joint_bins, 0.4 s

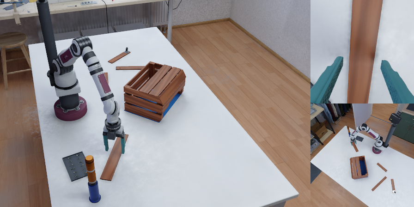R joints 70 43 100 -11 43 40, 140 -396 40, 0 0 -100, 85 -52 0, 65. Camera -82 -1475 1144, 28 74 -61, 94 -35 2

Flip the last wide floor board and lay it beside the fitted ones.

129 135 128 130 121 129 209
